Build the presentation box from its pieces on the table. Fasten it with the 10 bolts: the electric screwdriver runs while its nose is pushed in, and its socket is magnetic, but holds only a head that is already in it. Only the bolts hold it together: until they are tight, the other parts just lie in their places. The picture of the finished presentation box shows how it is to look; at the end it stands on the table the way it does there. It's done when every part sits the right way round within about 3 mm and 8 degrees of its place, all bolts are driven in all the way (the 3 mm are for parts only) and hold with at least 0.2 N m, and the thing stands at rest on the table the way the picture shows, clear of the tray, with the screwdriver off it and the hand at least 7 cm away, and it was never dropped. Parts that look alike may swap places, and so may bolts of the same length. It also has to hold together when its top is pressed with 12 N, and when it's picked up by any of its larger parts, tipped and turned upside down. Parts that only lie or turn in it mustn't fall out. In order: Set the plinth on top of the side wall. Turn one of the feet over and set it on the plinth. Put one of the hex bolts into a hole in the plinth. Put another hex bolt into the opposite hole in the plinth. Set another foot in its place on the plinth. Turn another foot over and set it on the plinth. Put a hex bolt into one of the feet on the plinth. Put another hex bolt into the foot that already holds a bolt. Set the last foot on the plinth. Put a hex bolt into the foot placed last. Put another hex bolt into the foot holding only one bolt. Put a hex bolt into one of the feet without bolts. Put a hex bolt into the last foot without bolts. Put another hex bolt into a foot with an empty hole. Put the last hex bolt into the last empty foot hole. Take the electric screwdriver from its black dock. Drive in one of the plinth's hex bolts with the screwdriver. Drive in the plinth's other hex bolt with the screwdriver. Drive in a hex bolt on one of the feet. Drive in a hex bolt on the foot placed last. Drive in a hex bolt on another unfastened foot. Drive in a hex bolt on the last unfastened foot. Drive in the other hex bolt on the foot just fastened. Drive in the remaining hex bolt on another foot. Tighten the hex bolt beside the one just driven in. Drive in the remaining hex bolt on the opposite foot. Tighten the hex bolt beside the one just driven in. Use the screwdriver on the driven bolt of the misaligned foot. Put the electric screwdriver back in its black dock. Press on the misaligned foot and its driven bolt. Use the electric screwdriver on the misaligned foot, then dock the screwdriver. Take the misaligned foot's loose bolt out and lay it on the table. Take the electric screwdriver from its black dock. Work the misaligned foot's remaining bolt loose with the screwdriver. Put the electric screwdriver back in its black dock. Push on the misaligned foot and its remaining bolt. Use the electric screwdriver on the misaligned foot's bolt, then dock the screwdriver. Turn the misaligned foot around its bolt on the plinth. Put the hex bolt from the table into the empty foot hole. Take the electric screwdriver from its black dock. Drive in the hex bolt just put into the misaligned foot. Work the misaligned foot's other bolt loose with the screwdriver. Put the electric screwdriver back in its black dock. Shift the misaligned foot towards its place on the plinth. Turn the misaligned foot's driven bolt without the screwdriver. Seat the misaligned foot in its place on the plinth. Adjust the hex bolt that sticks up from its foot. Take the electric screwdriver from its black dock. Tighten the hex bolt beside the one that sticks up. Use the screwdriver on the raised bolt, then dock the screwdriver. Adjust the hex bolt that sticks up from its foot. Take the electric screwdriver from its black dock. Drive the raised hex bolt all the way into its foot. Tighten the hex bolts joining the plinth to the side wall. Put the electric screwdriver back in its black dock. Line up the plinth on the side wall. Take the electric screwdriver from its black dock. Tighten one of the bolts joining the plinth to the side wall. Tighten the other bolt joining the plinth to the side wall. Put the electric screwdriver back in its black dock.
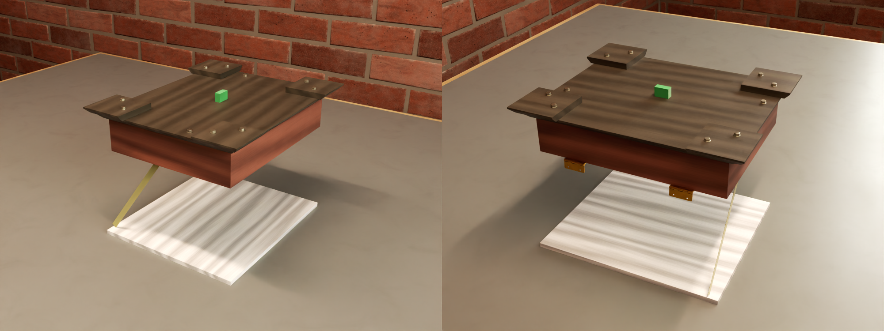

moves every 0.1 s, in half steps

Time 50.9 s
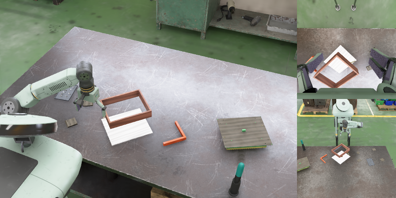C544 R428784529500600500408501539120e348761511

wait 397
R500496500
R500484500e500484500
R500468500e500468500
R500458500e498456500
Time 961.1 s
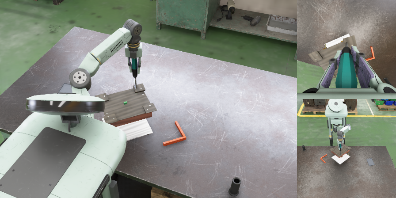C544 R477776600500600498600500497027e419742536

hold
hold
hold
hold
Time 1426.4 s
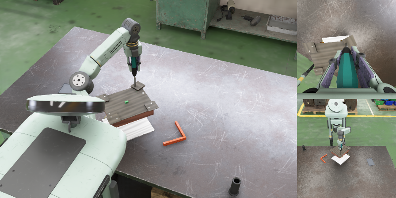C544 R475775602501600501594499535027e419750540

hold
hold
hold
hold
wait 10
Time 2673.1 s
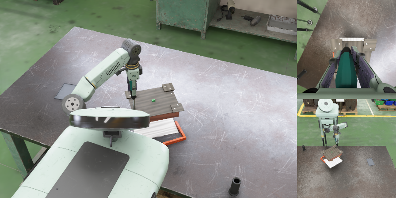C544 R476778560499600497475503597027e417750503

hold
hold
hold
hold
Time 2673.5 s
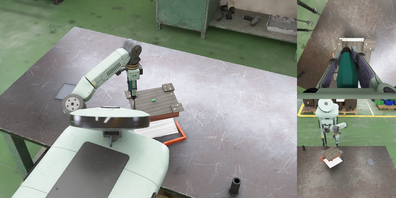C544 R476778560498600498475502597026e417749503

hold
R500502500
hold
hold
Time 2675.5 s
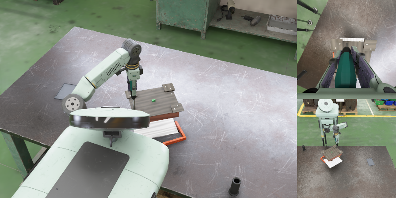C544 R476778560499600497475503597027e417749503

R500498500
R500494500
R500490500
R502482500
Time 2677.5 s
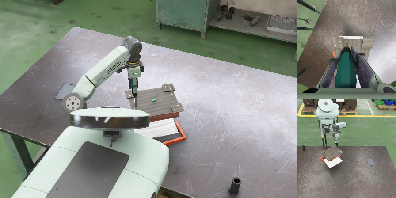C544 R477774560500600500475501597027e418747502

hold
hold
hold
hold
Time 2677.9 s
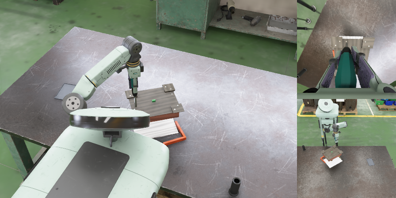C544 R477774560500600500475501597027e418747502

hold
hold
hold
hold
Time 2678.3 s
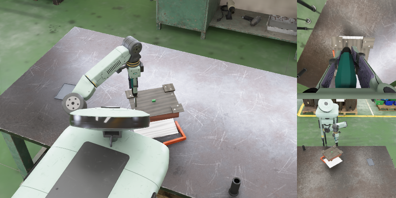C544 R477774560500600500475501597027e418747502

hold
hold
hold
hold
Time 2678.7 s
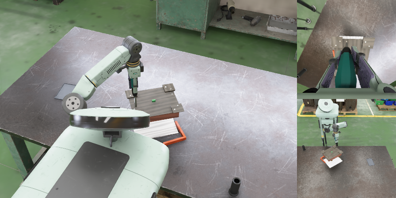C544 R477774560500600500475501597027e418747502

hold
hold
hold
hold
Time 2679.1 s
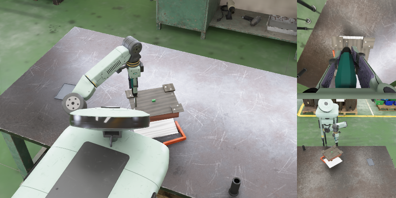C544 R477774560500600500475501597027e418747502

hold
hold
hold
hold
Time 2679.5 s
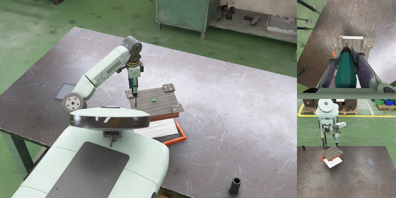C544 R477774560500600500475501597027e418747502

hold
hold
hold
hold
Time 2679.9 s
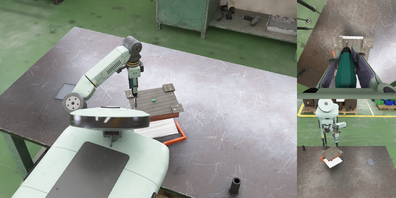C544 R477774560500600500475501597027e418747502

hold
hold
hold
hold
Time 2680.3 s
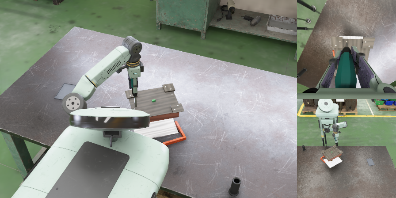C544 R477774560500600500475501597027e418747502

hold
hold
hold
hold
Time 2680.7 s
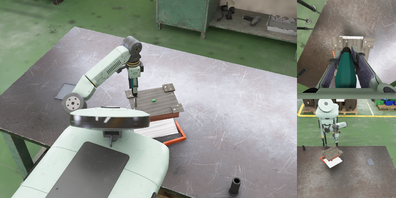C544 R477774560500600500475501597027e418747502

hold
hold
hold
hold
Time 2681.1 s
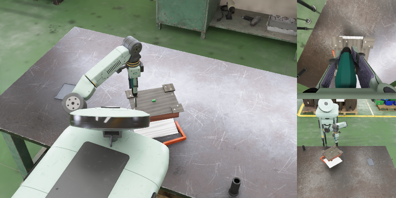C544 R477774560500600500475501597027e418747502

hold
hold
hold
hold
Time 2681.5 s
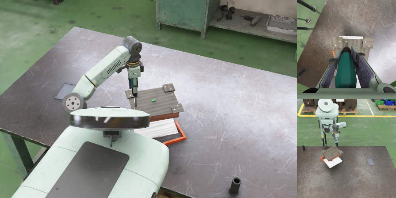C544 R477774560500600500475501597027e418747502

hold
hold
hold
hold
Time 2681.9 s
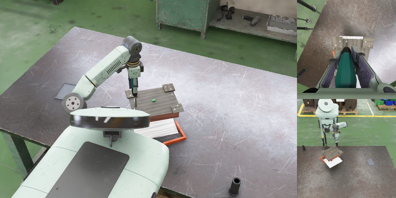C544 R477774560500600500475501597027e418747502

hold
hold
hold
hold
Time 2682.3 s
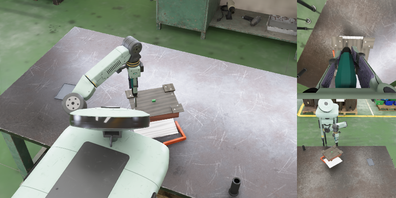C544 R477774560500600500475501597027e418747502

hold
hold
hold
hold
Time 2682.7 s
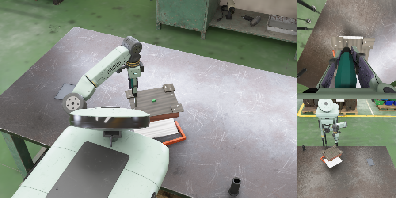C544 R477774560500600500475501597027e418747502

hold
hold
hold
hold
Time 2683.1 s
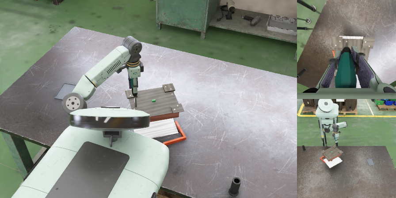C544 R477774560500600500475501597027e418747502

hold
hold
hold
hold
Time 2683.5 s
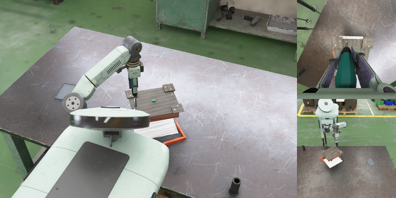C544 R477774560500600500475501597027e418747502

hold
hold
hold
hold
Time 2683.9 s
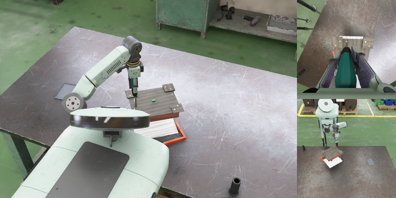C544 R477774560500600500475501597027e418747502

hold
hold
hold
hold
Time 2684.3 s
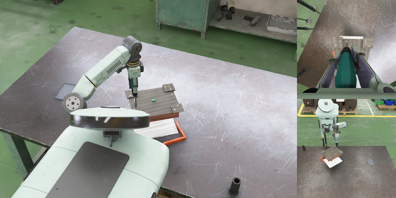C544 R477774560500600500475501597027e418747502

hold
hold
hold
hold
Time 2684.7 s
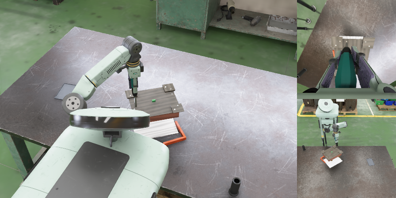C544 R477774560500600500475501597027e418747502

hold
hold
hold
hold
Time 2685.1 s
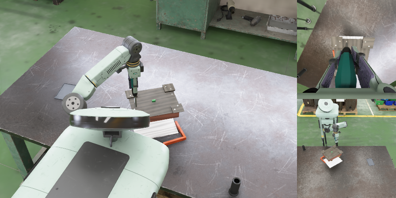C544 R477774560500600500475501597027e418747502

hold
hold
hold
hold
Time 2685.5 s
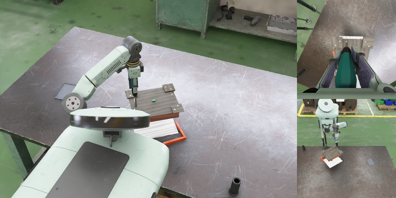C544 R477774560500600500475501597027e418747502

hold
hold
hold
hold
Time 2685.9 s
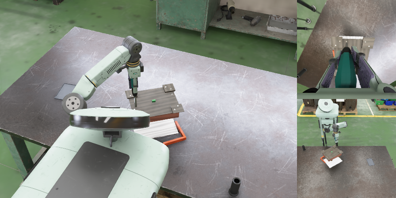C544 R477774560500600500475501597027e418747502

hold
hold
hold
hold
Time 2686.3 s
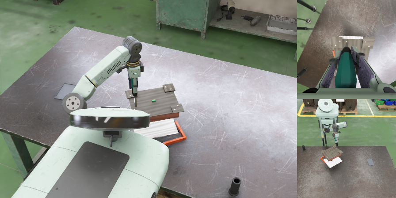C544 R477774560500600500475501597027e418747502

hold
hold
hold
hold
